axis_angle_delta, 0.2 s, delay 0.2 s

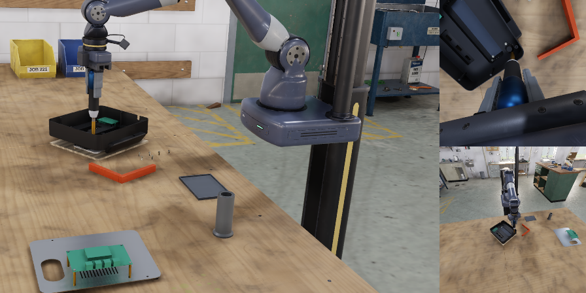R 659 -22 201, 2 1 -100, -27 96 0, 35. Base. Camera 1029 1664 664, -39 -86 -33, -92 39 8

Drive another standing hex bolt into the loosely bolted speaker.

position: 0.1 0.0 0.2; rotation: -0.69 0.73 0.02 0.1; gripper: 0.0
